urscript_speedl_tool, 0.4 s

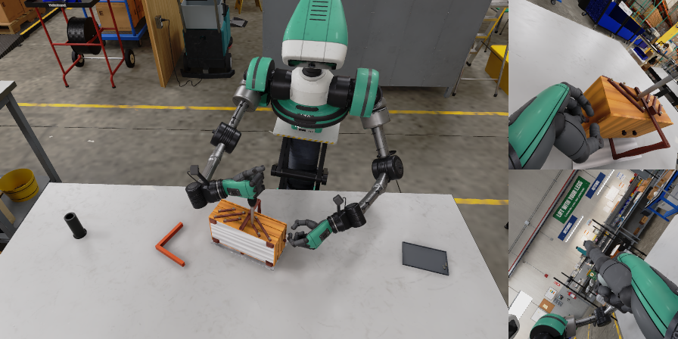R 26 681 734, 71 -21 67, 66 -13 -74, 0, tips 67 95 80, 22 33 68, 5 30 59, -11 28 54, -27 34 66. L 109 938 687, -83 35 44, 40 -17 90, 5, tips 18 -33 106, 18 -61 108, 7 -44 74, -10 -40 66, -21 -39 59. Base. Camera 1053, -1 69 73, 100 1 0

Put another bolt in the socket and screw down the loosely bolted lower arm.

speedl(in_tool([-0.006, 0.000, -0.001, 0.00, 0.00, 0.00]), a=5) # right
rq_move(255) # right
set_thumb([0.000, 0.000, 0.000]) # right
set_index([0.000, 0.000, 0.000]) # right
set_middle([0.000, 0.000, 0.000]) # right
set_ring([0.000, 0.000, 0.000]) # right
set_little([0.000, 0.000, 0.000]) # right
speedl(in_tool([0.000, 0.000, 0.000, 0.00, 0.00, 0.00]), a=5) # left
rq_move(243) # left
set_thumb([0.000, 0.000, 0.000]) # left
set_index([0.000, 0.000, 0.000]) # left
set_middle([0.000, 0.000, 0.000]) # left
set_ring([0.000, 0.000, 0.000]) # left
set_little([0.000, 0.000, 0.000]) # left
set_base([0.000, 0.000, 0.000])
